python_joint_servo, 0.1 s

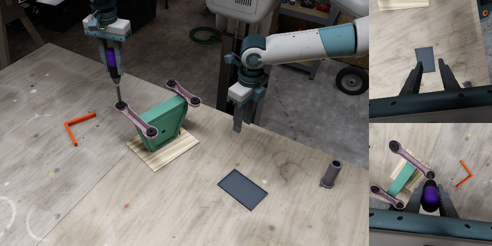R joints 95 35 -88 98 -85 94 -130, 623 -167 353, 0 0 -100, 23 -97 0, 33. L joints 100 48 -111 118 -90 75 -34, 532 247 247, -1 0 -100, -98 22 1, 40. Torso joints 796. Base. Camera 1258 484 976, -61 -37 -70, -53 85 0
right.servo_j([1.664, 0.604, -1.538, 1.712, -1.484, 1.639, -2.261])
right.gripper.move(0.033)
left.servo_j([1.753, 0.836, -1.940, 2.053, -1.572, 1.308, -0.599])
left.gripper.move(0.040)
torso.move(0.796)
base.move(0.000, 0.000, 0.000)

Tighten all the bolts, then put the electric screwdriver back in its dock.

right.servo_j([1.657, 0.606, -1.541, 1.715, -1.491, 1.633, -2.262])
right.gripper.move(0.023)
left.servo_j([1.753, 0.835, -1.940, 2.052, -1.572, 1.308, -0.599])
